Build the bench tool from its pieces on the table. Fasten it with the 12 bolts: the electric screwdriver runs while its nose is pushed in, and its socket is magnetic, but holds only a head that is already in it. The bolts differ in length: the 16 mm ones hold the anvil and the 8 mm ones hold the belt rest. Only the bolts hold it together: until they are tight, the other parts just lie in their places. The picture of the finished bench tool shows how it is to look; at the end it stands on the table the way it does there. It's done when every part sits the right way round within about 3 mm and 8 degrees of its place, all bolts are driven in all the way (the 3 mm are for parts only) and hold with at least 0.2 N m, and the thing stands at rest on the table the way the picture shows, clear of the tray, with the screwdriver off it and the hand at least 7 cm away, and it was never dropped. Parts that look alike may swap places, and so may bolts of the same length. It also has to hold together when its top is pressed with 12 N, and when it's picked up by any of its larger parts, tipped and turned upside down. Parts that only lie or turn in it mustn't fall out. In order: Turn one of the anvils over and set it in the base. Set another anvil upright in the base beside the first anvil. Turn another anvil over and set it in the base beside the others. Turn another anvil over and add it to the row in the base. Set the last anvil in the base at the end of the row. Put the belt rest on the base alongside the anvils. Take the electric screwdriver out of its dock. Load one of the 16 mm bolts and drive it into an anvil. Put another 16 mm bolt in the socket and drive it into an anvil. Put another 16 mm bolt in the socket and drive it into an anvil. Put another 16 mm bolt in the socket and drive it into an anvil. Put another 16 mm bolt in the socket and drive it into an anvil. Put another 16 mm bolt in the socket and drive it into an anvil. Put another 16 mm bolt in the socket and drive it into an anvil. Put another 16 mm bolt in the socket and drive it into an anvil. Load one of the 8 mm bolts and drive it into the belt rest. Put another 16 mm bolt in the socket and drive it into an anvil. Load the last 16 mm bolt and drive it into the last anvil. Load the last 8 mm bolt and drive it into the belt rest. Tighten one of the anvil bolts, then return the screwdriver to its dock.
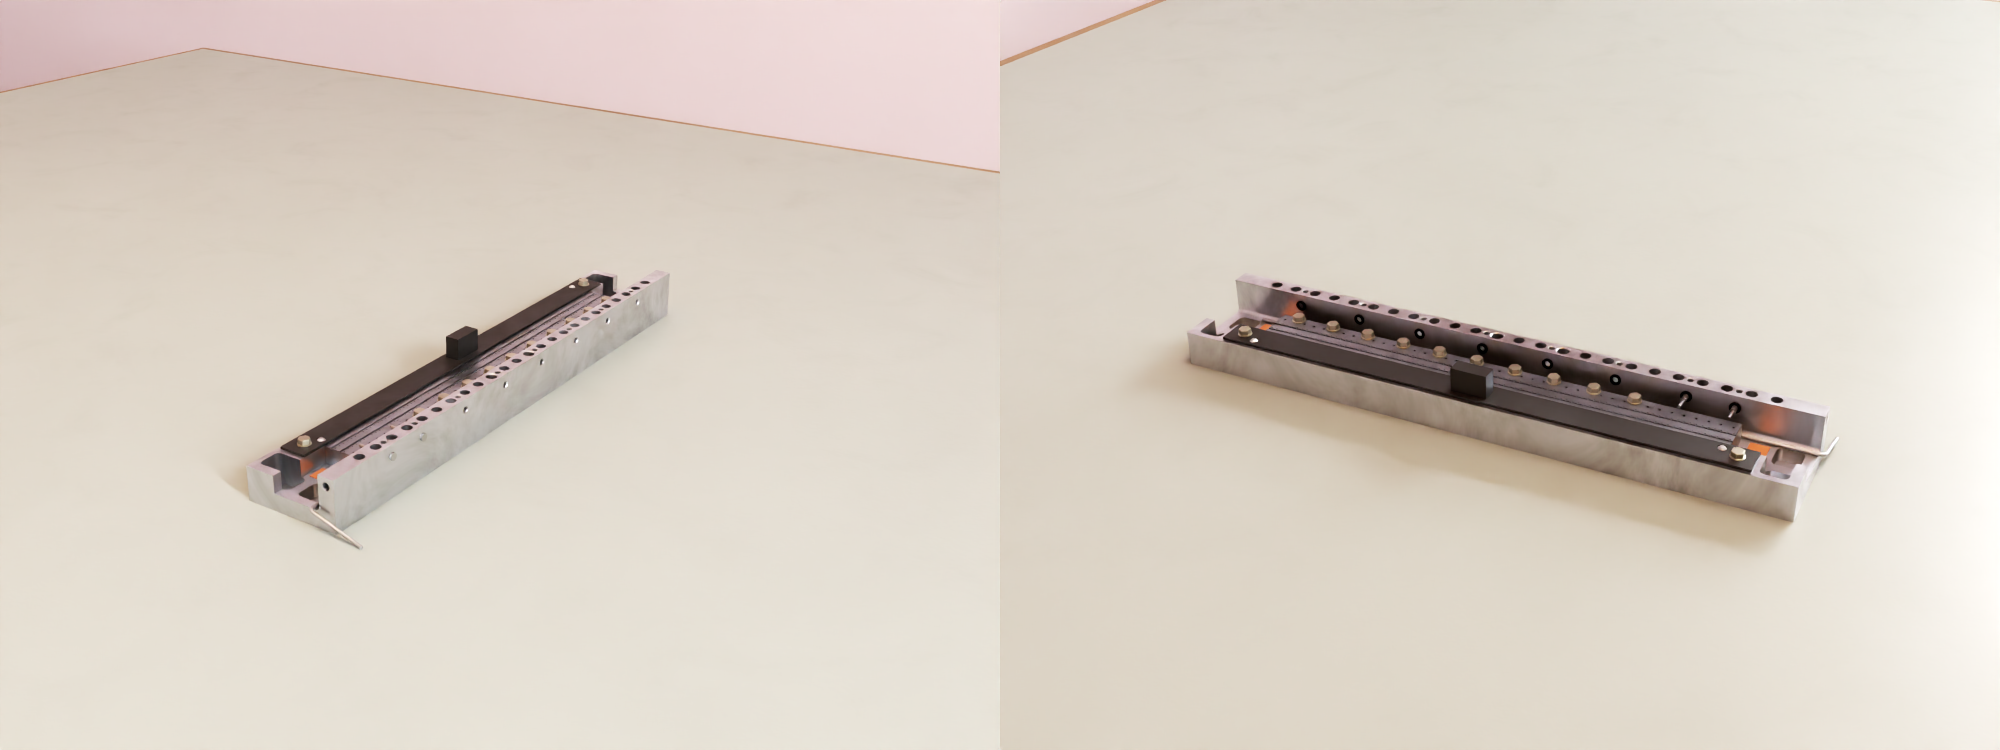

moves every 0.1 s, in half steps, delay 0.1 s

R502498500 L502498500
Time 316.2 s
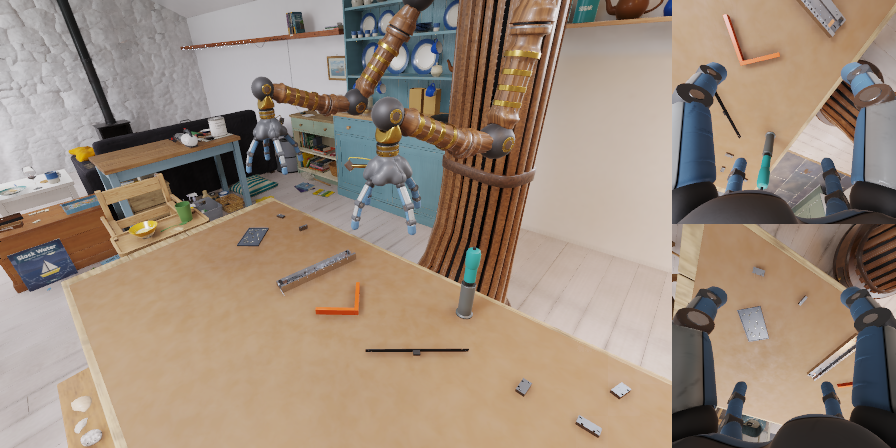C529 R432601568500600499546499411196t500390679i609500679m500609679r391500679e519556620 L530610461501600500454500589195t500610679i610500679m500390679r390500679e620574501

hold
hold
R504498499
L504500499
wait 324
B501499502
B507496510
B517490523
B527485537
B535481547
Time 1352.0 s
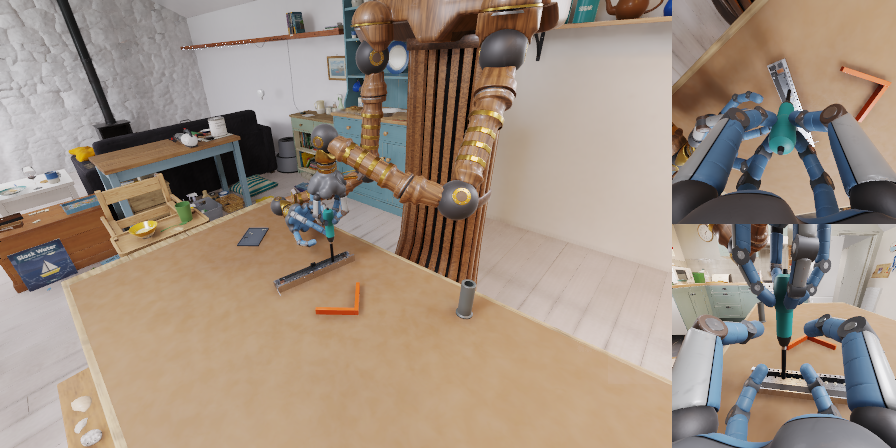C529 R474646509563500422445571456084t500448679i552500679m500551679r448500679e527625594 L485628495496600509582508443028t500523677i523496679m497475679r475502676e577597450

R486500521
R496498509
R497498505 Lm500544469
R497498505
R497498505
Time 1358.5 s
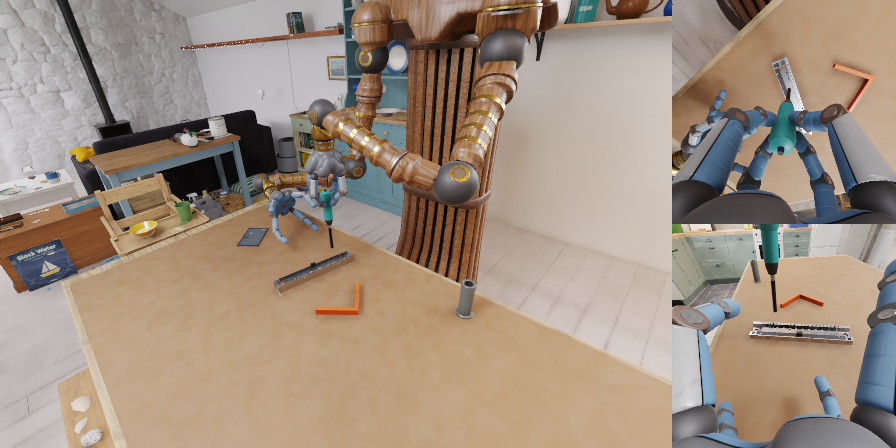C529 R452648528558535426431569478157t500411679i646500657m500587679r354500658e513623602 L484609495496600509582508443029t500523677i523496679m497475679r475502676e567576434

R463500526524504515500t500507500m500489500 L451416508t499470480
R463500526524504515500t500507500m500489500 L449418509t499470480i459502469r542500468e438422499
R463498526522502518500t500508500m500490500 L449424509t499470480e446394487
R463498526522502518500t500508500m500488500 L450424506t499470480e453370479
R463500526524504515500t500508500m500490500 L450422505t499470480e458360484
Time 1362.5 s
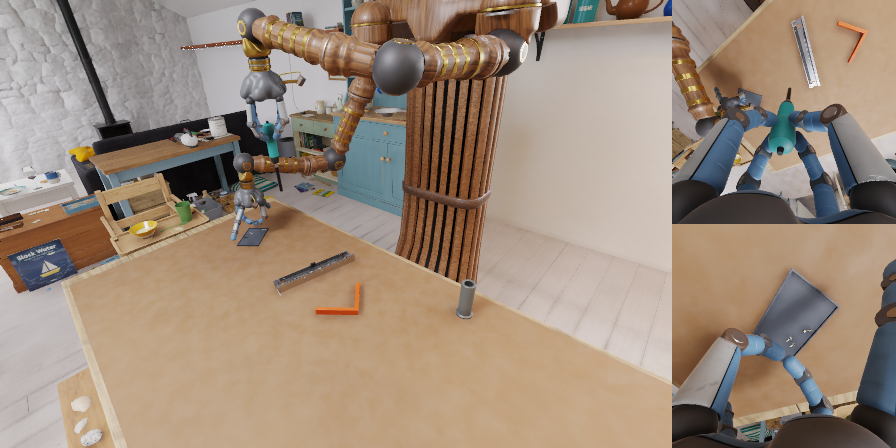C529 R397667564492600503406492532005t500488663i645500657m500512663r354500657e492615613 L446555500497600509582508443029t500523677i523496679m497474679r476502676e534511439

Lt499471480
Lt499471480
Lt499471480
Lt499471480
Lt499471480m500542472
Lt499471480
Lt499471481
Lt499471481m501542472
Lt499471481
Lt499471481
Lt499471481
Lt499471481
Lt499471481
Lt499471481i460503471r544499466
Lt499471481
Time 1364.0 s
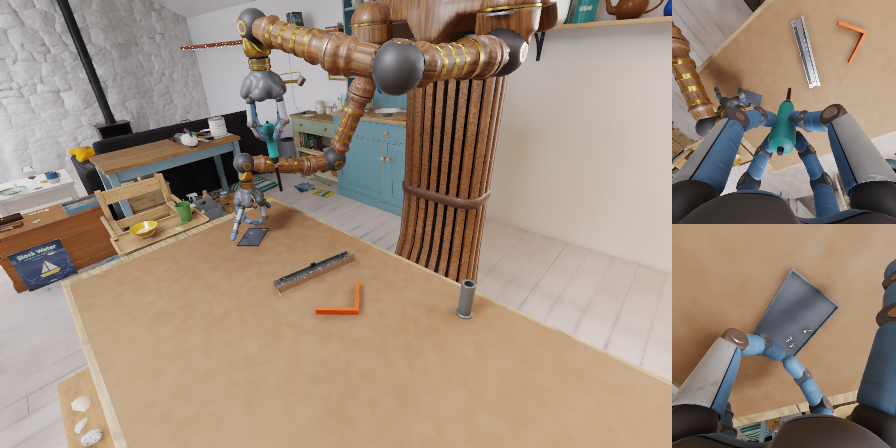C529 R397667564492600503406492532005t500488663i646500657m500512663r354500657e492615613 L446555500497600509582508443029t500523677i523496679m497474679r476502676e534511439

Lt499471481
Lt499471481
Lt499471481i459502471
Lt499471481m500542472
Lt499471481
Lt499471480r544500465
Lt499471480
Lt499471481
Lt499471481
Lt499471481
Lt499471481
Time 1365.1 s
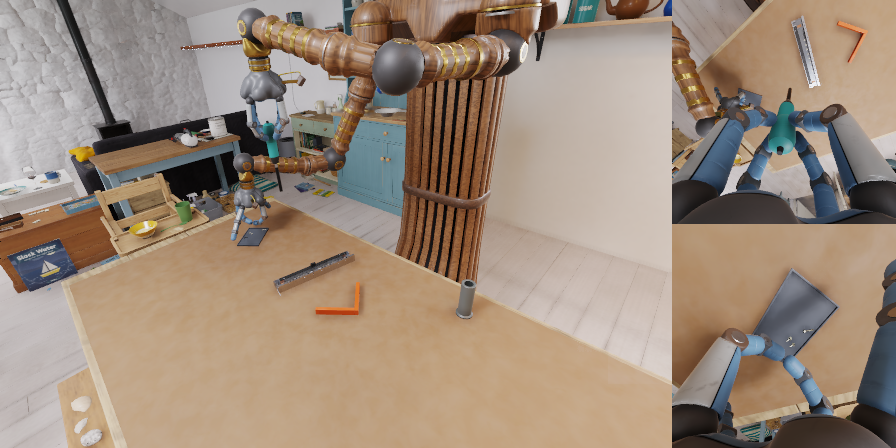C529 R397667564492600503406492532005t500488663i646500657m500512663r354500657e492615613 L446555500497600509582508443029t500523677i523496679m497474680r476501676e534511439

Lt499471480
Lt499471480
Lt499471481i460502471
R500502500 Lt499471481
R497518503500496502500 Lt499471481
R493530504500492502500 Lt499471481
R493532506500492500500e489494506 Lt499471481
R495528503500494500500 Lt499471481
R498524502 Lt499471481
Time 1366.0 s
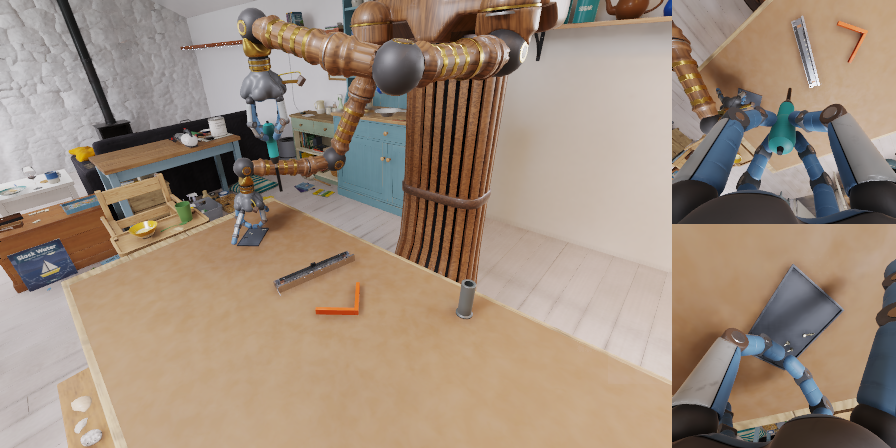C529 R395673565492600503404491528005t500488663i646500657m500512663r354500657e492615614 L446555500497600509582508443029t500523677i523496679m497474680r476501676e534511439

R502518502 Lt499471481
R502512502 Lt499471481
R502508502 Lt499471481
R504506501 Lt499471481
R504504501 Lt499471481i460501471
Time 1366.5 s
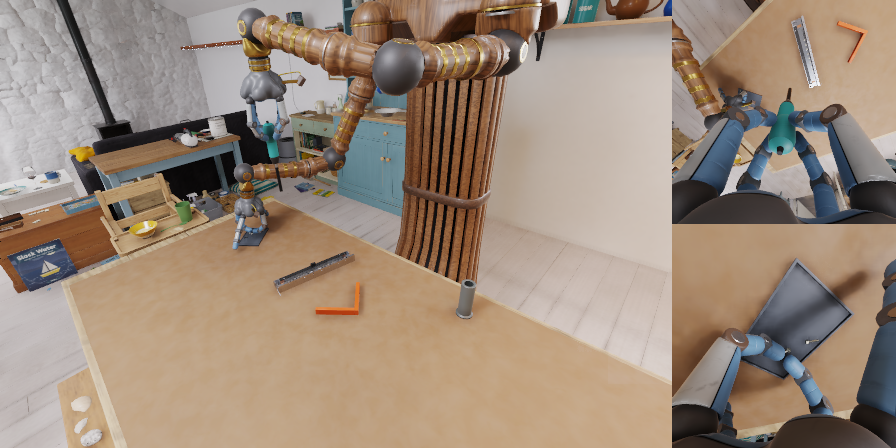C529 R394678566492600503404491527005t500488663i646500657m500512663r354500657e492615613 L446555500497600509582508443029t500523677i523496679m497474680r476501676e534511439

R506502499 Lt499471481
R508500498 Lt499471481
R510500498 Lt499471481m500542472
R508498500 Lt499471481
R508498500 Lt499471480i460502471
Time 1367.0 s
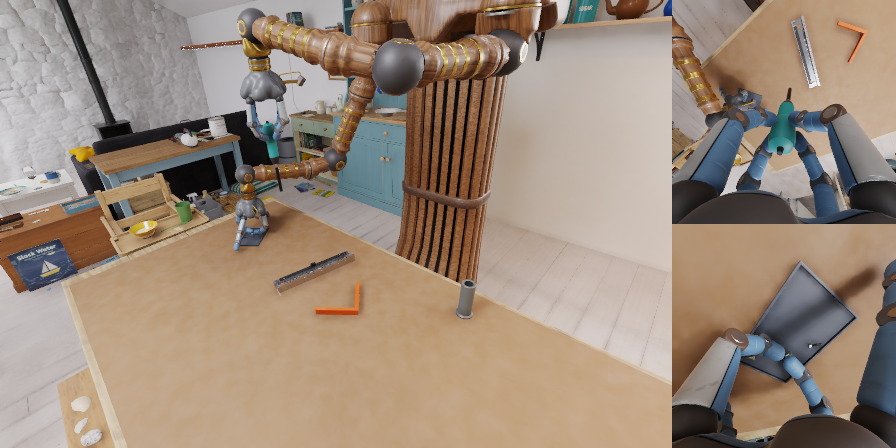C529 R395680565492600503404491527005t500488663i646500657m500512663r354500657e494616613 L446555500497600509582508443029t500522677i523496679m497474680r476502676e534511439

R508500498 Lt499471480
R508500498 Lt499471480r544500464
R508498498 Lt499471481
Lt499471481
Rt500499501 Lt499471480
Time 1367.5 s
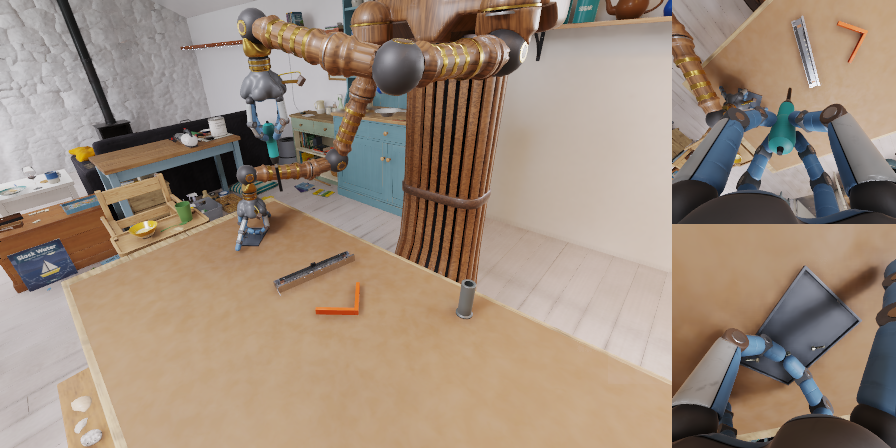C529 R397680565492600503404491527004t500489662i646500657m500512663r354500657e495616612 L446555500497600509582508443029t500522677i523496679m497474680r476502676e534511439

R504498501t500500501m500499500 Lt499471480
Rt500504501m500495500 Lt499471480
Lt499471481
Rt500504500m500495500 Lt499471481
R502500500t500501499i498500502m500497498r502500502 Lt499471481
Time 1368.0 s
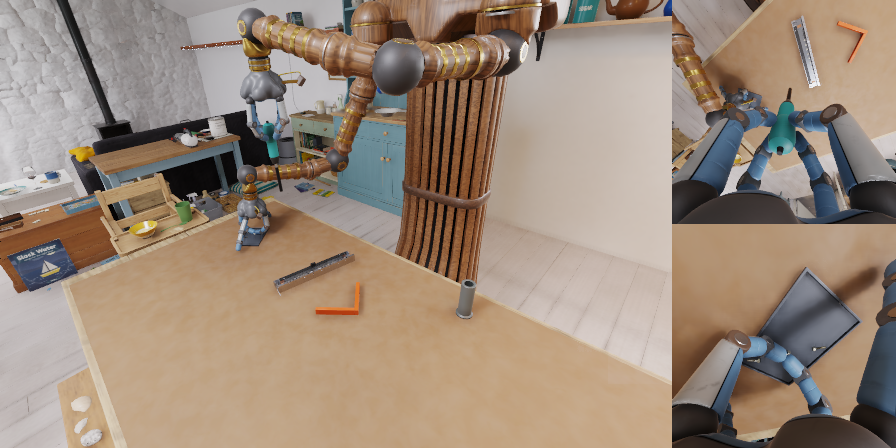C529 R397680565492600503404491527000t500492663i646500657m500509663r354500657e495616612 L446555500497600509582508443029t500522677i523496679m497474680r476502676e534511439

Rt500501499i497500503r505500504 Lt499471480
Rt500501499i496500504r506500505 Lt499471480
Ri495500504r505500504 Lt499471480
Ri495500504r504500503 Lt499471481
Lt499471481
